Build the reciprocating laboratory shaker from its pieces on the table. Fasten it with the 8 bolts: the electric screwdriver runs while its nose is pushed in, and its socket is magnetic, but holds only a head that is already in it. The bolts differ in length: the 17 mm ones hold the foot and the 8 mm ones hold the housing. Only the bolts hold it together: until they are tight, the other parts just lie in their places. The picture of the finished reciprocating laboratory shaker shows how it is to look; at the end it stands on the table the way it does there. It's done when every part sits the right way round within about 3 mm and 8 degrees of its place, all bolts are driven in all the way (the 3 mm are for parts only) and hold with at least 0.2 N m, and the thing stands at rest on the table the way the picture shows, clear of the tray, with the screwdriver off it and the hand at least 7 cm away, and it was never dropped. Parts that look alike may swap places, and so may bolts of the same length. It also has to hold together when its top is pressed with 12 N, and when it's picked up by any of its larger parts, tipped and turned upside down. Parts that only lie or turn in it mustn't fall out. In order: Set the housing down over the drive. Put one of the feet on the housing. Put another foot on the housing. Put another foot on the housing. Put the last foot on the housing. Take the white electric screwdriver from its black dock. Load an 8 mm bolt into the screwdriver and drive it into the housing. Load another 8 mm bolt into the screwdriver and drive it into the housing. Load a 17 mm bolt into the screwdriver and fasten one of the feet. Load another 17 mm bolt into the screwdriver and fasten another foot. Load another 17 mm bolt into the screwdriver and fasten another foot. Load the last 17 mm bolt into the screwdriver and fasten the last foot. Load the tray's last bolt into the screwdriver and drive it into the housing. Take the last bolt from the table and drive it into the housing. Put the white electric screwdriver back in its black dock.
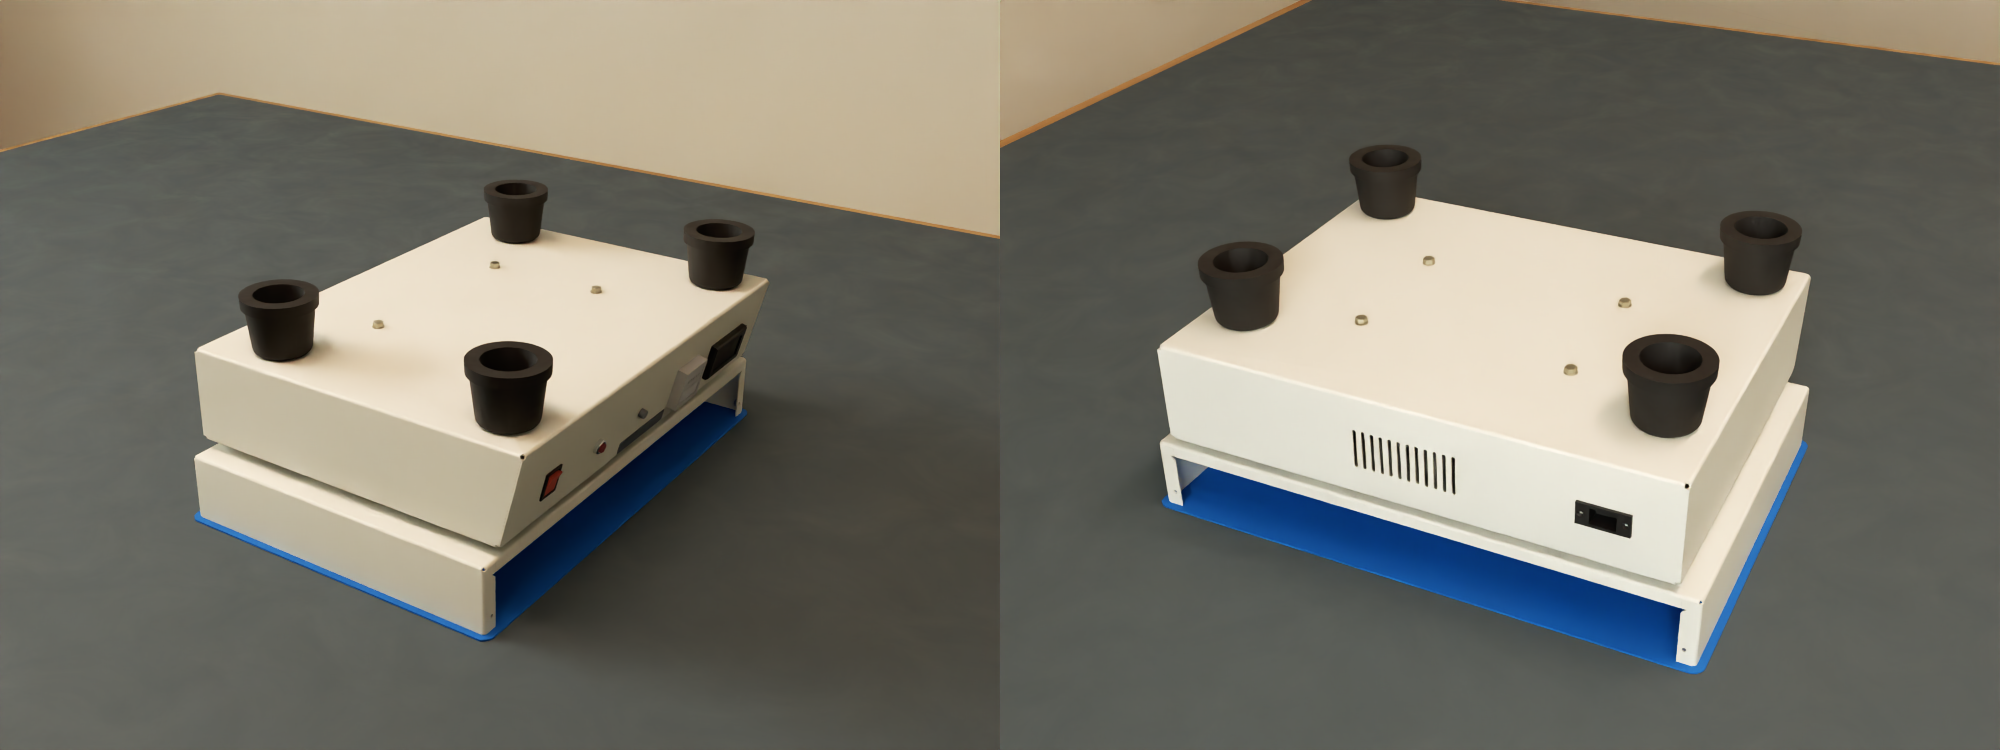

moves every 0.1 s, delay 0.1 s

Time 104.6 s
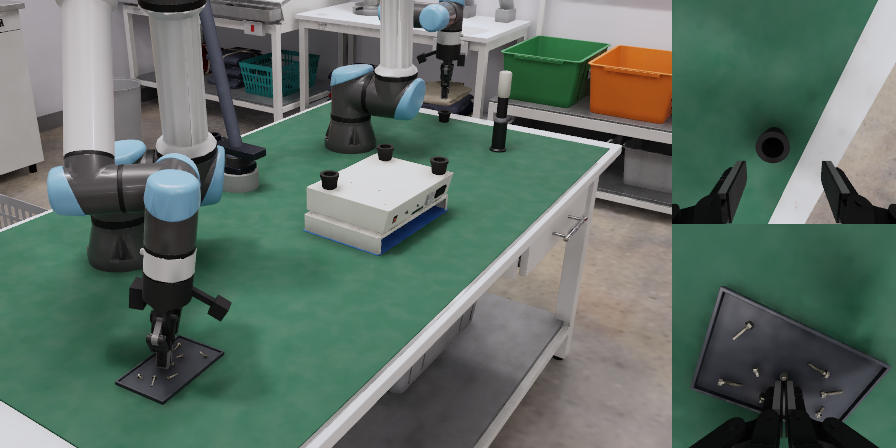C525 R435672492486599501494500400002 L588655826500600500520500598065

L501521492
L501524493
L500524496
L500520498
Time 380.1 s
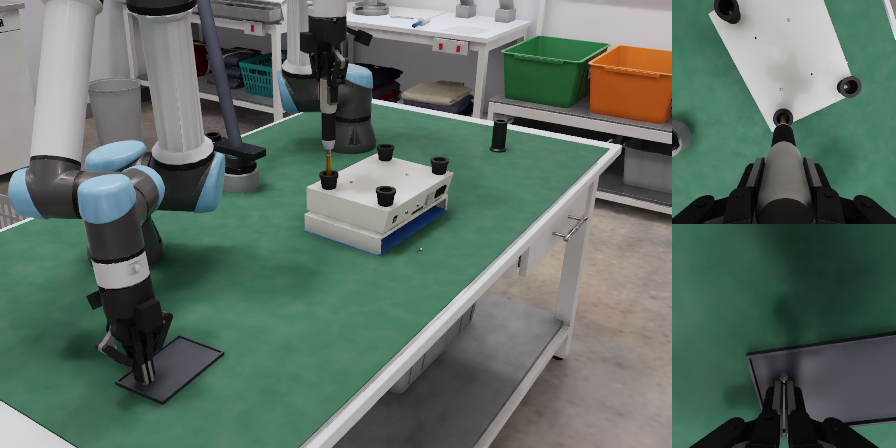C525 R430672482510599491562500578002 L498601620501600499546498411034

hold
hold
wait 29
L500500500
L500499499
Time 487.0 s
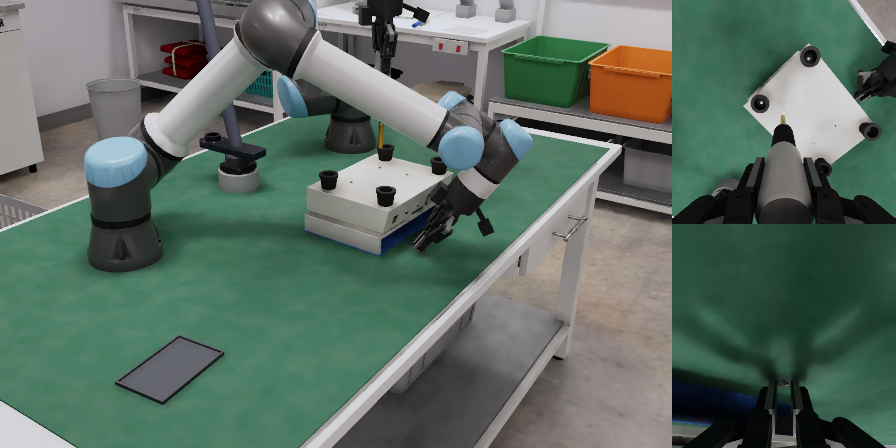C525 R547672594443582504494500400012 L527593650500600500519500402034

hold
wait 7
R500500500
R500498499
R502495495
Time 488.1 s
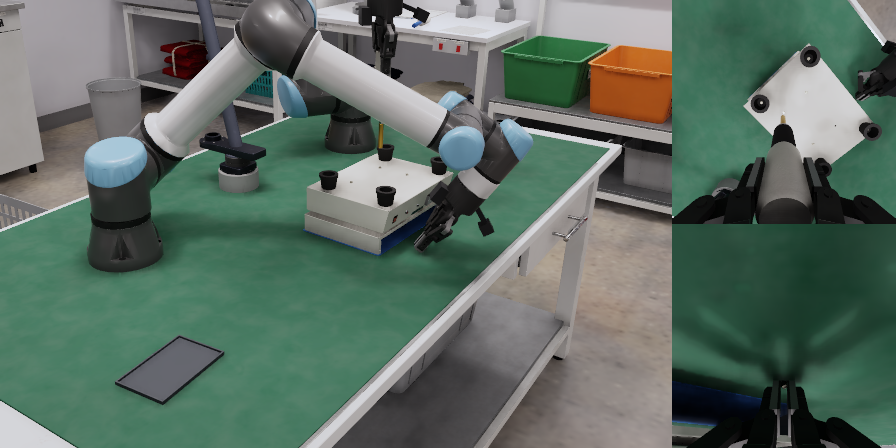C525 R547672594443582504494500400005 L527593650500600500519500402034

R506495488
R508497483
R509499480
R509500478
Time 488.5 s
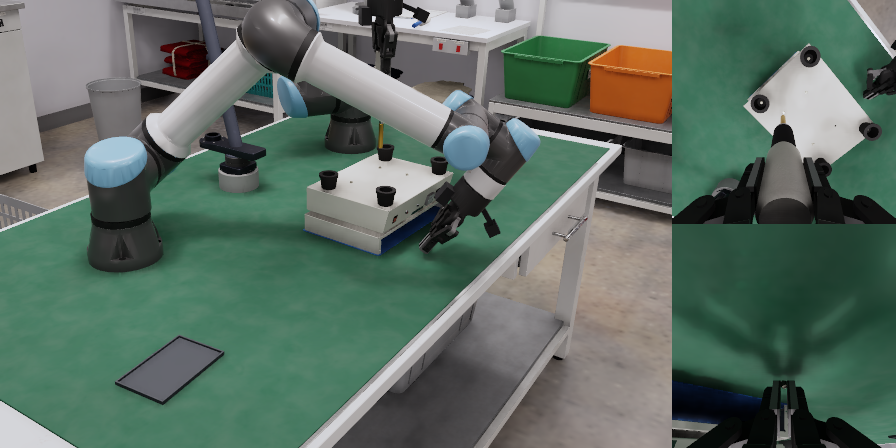C525 R550670589443582504494500400005 L527593650501600500519500402034

R509501479
R507503484
R504504491
R502504497
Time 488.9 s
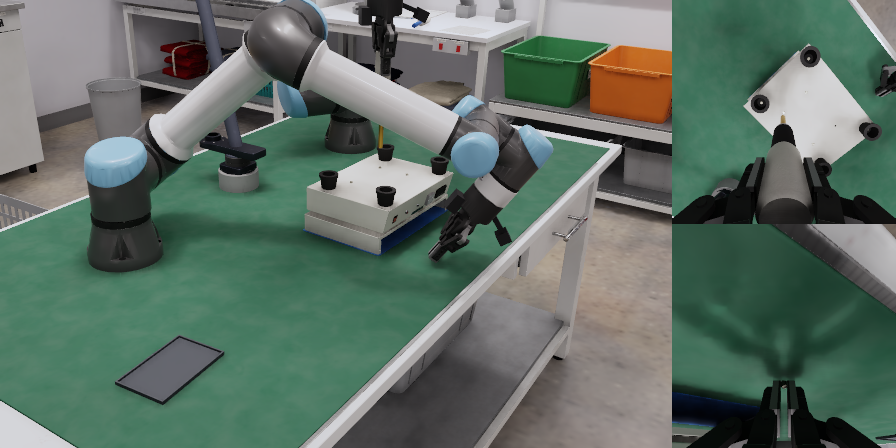C525 R553671581443582504494501400005 L527593650501600500519500402034

R501503500
R500502500
hold
hold
hold
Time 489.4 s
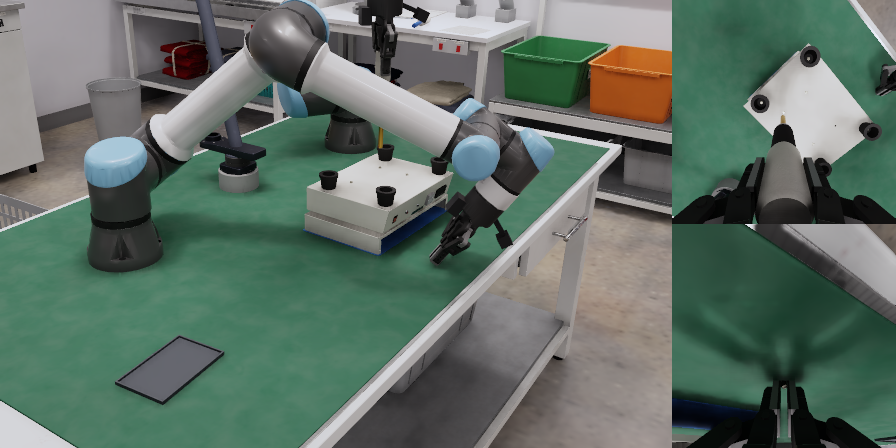C525 R554672581443582504494500400005 L527593650500600500519500402034

hold
R499502500500500500514
R499502500500500500506
hold
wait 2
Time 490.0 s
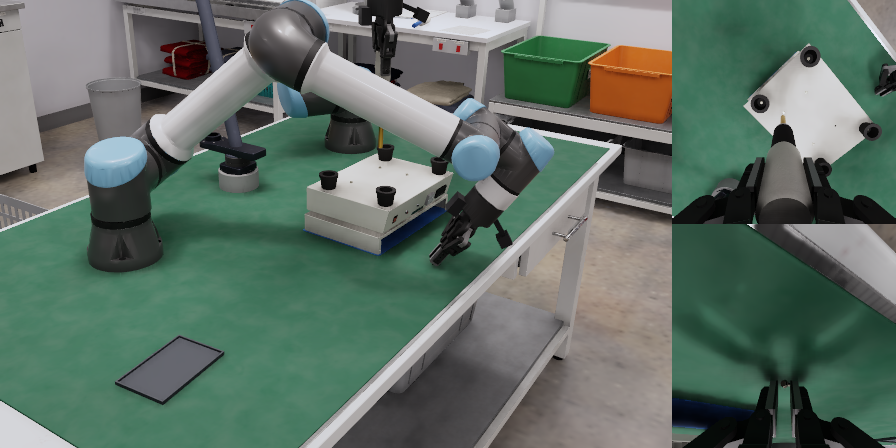C525 R554672581443582504494500400012 L527593650500600500519500402034

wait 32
R500500500
R499498500
R499495500500499499500
R500491500501498498497
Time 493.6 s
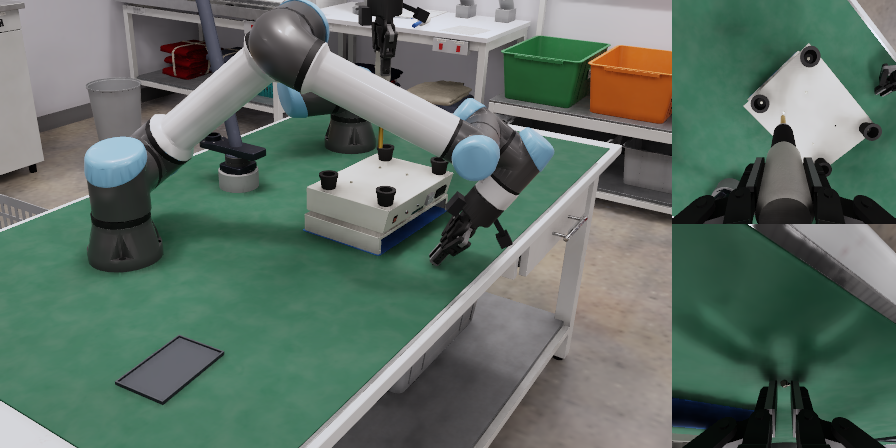C525 R554672581443582504494500400012 L527593650500600500519500402034

R500488500502496496500
R500486500503492493500
R501486501504487488500
R501487501505483485500
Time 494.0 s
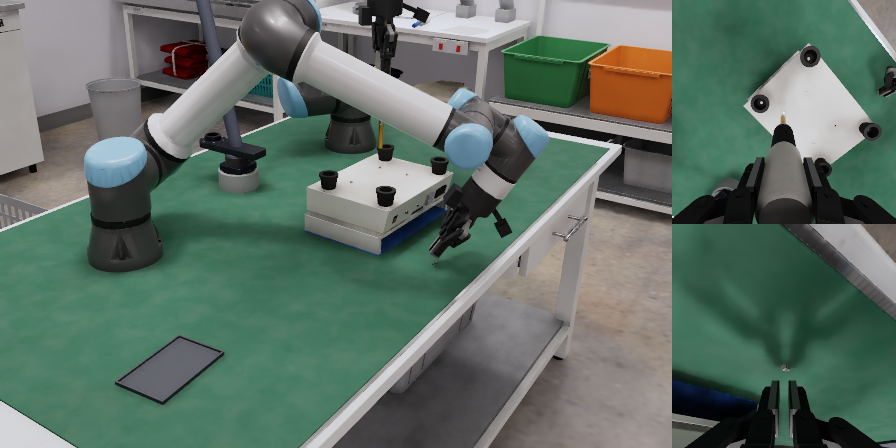C525 R553667581448585502501503400008 L527593650500600500520500402034

R501488501505480483500
R501489501504478482500
R501490501502478483500
R500492501500481486500
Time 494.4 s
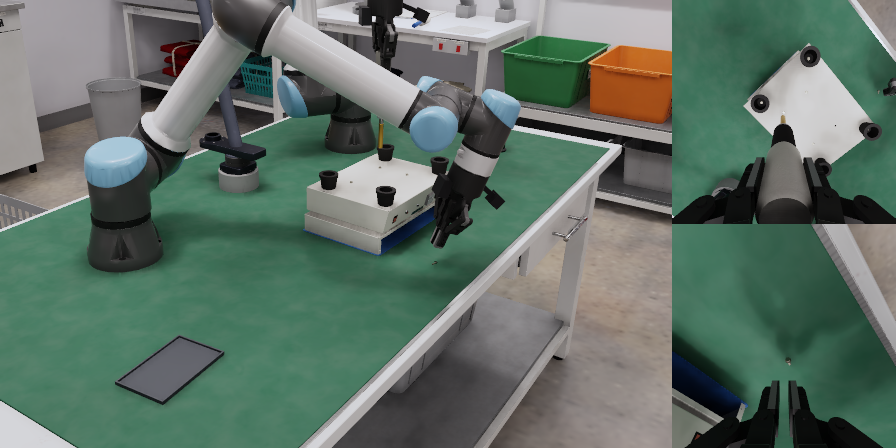C525 R554662581470595497532507405008 L528593650500600500520500402034

R500494501500486489500
R500495500500491493500
R499497500500495496500
hold
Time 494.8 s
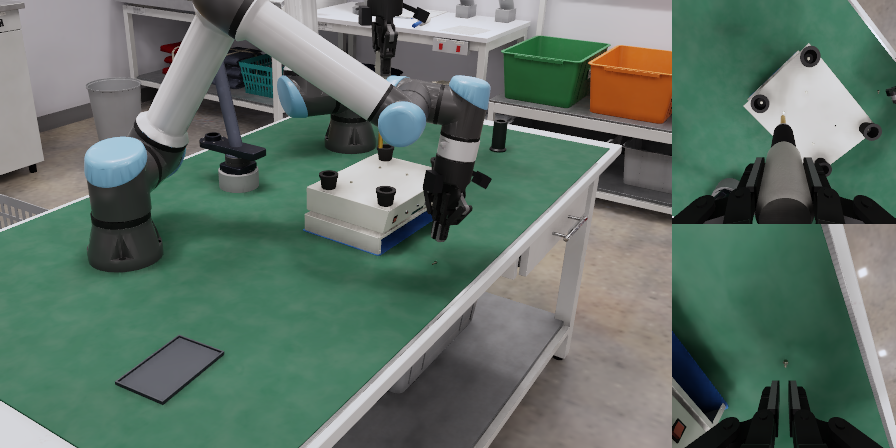C525 R554659581487599494552501415008 L527593650500600500519500402034

R500500500
hold
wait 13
R500501500
R499505499
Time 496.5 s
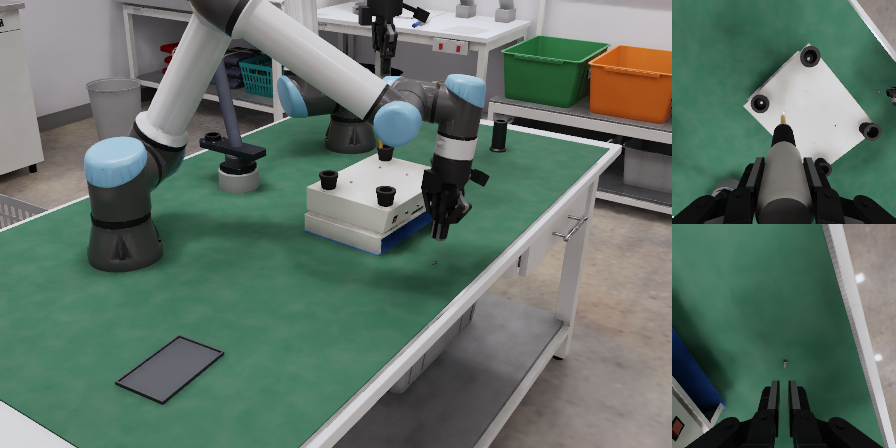C525 R554659581489599493554500416008 L527593650500600500519500402034

R497511498500501500500
R495517496
R493521496499501500500
R494521496499501500500
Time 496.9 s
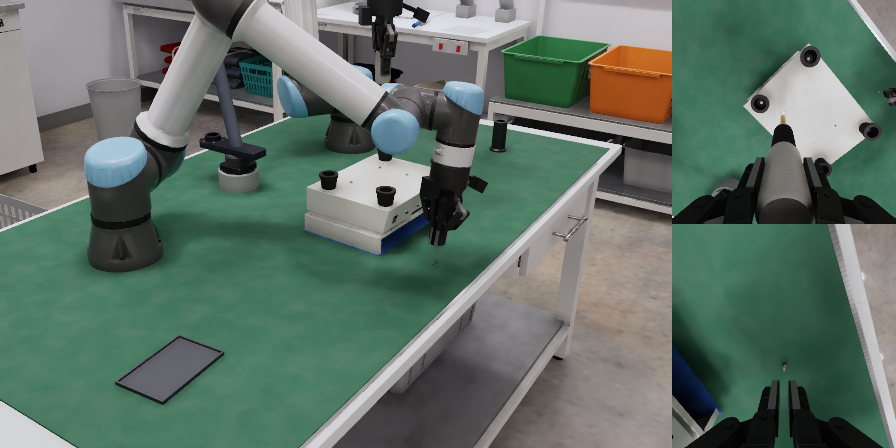C525 R553663580489599494553501415008 L527593650500600500519500402034

R495518496
R496514497
R499509499
R500505501
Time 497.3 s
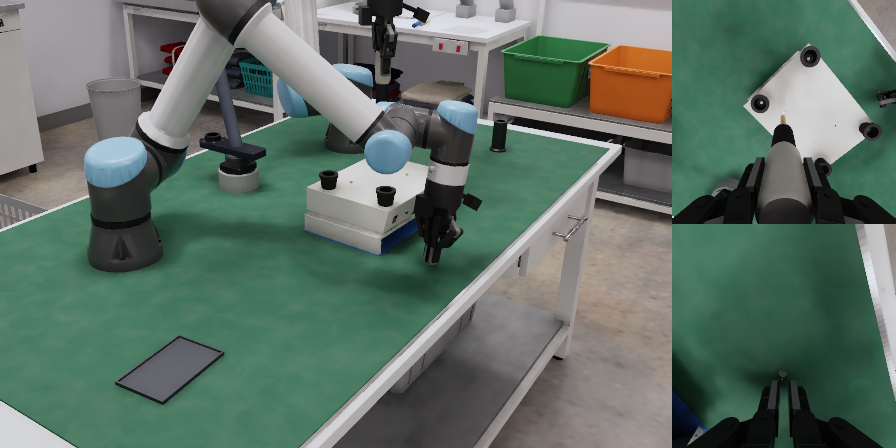C525 R551671579488599493552500415008 L527593650500600500520500402034

R500503501
hold
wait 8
R500502500500500500492
hold
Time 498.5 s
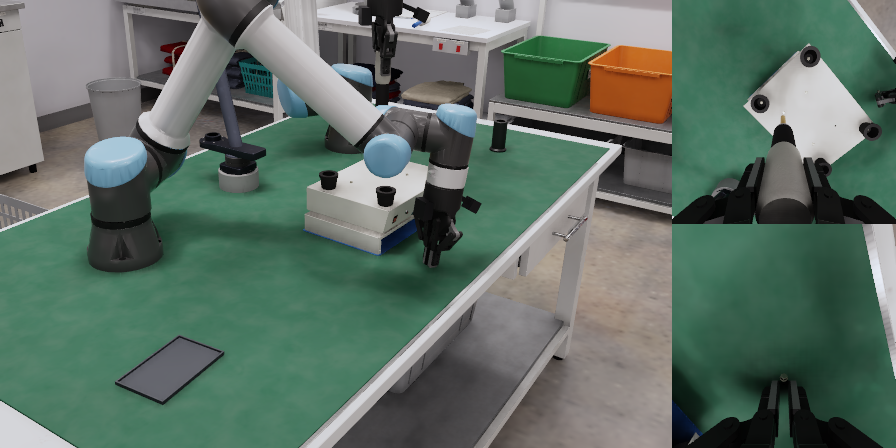C525 R551673579489599493552500415008 L527593650500600500519500402034

hold
hold
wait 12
R499499500 L501498495500501501500
R499496500 L502496488500502501500
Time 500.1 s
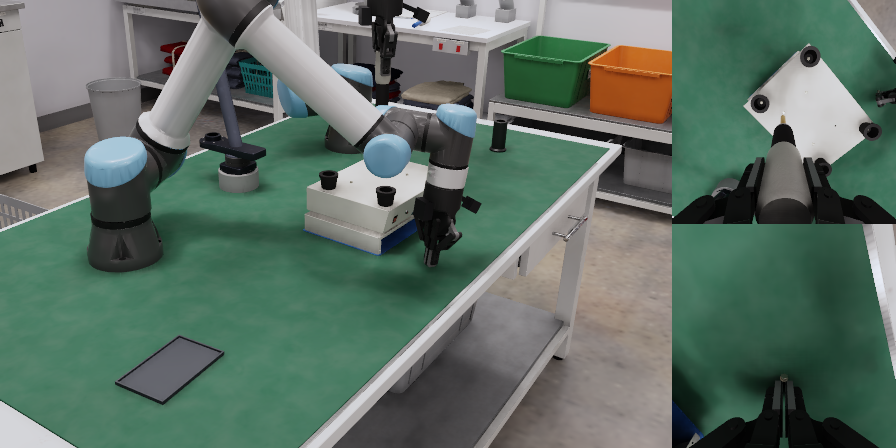C525 R551673579489599493552500415002 L527593650500600500519500402034

R500490500 L505494478500504500500
R500484500501500498500 L508492468500506500500
R497478502503501494500 L510491459500508500500
R493474503506501489500 L511490453500509500500
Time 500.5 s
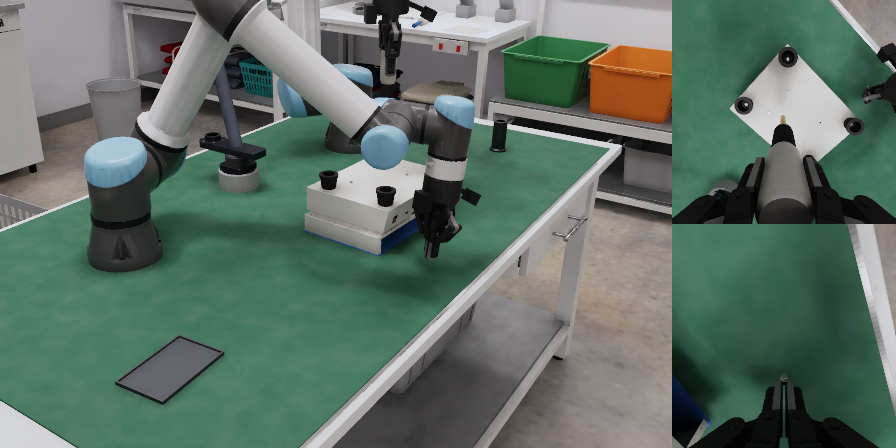C525 R550667579491599494552500415002 L530590639500600500512500401034

R489470503509501482500 L511490451499509500500
R484469503512502477500 L510491451499509500500
R481467504514502474500 L510488451499510500500
R479466506515501472500 L511486451500510500500
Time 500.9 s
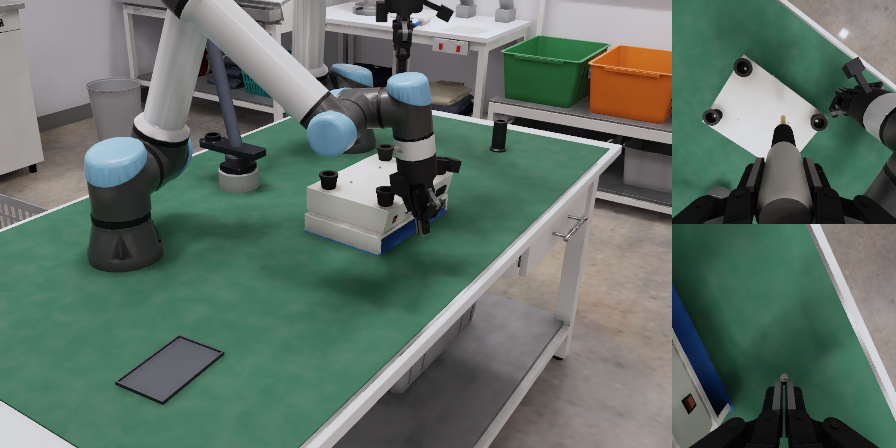C525 R545654581520598508549497413002 L535586617500600500498500400034

R478466507515501472500 L512483453499509500500
R479466506516501471500 L512481455499509500500
R479467505517501472500 L510481462500508500500
R479468505516500472500 L507484469500507500500
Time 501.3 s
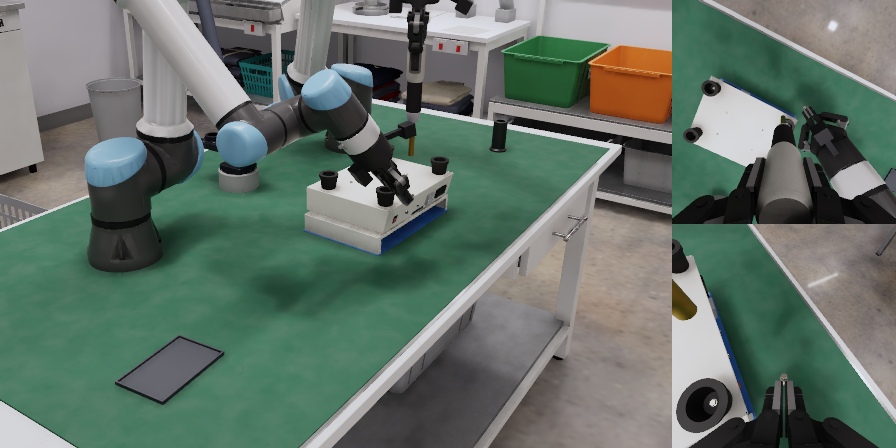C525 R536639583559576527545497411002 L540578597500600499483499401034

R484473506514500475500 L502489479499505500500
R491479507512499480500 L496496487500503500500
R499486507509499486500 L494500494500502500500
R505494506506499491500 L494502499
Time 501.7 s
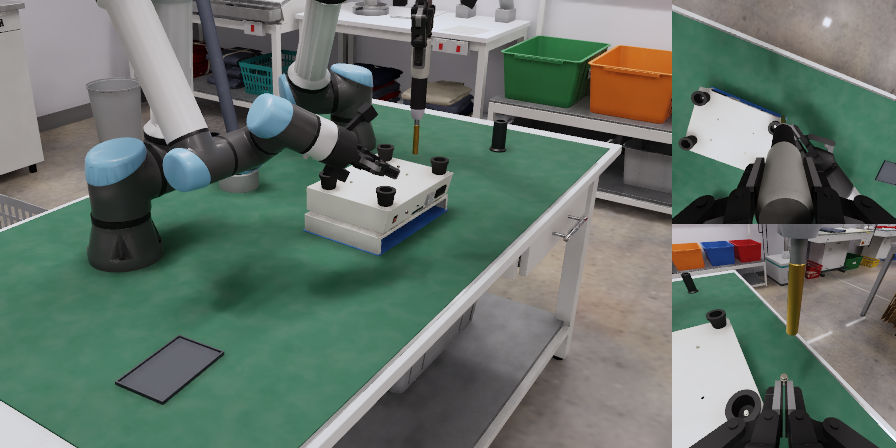C525 R530628586580547538543499410002 L540575588500600499477499403034

R507500505504499495500 L496501501
R506503503
R504502501
hold
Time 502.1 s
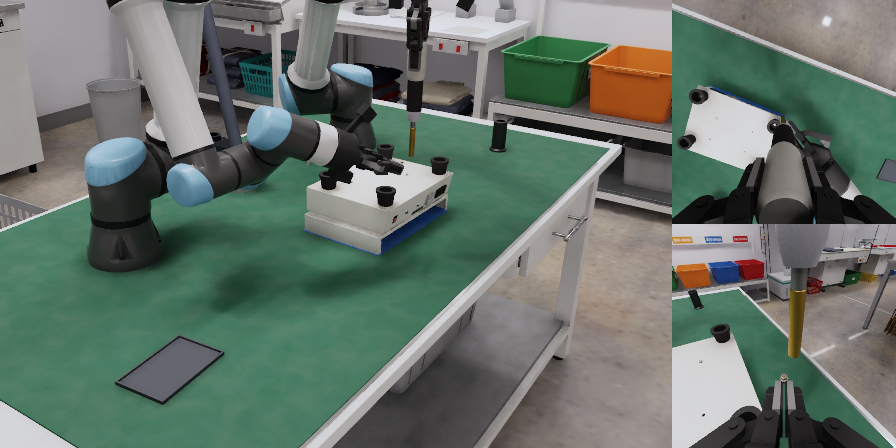C525 R532627588582540541544500410002 L539575589499600499476499403034

hold
hold
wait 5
L498499500
L496500501
